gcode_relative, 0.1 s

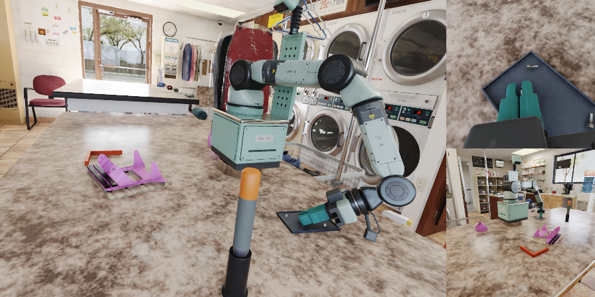R 21 408 23, 59 -56 -59, -69 -72 0, 6. Camera 500 835 371, -42 -86 -28, -91 41 10

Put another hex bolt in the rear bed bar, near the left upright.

G91 G1 X2.4 Y-0.6 Z6.9 A0.0 B0.0 C0.0 S0.0
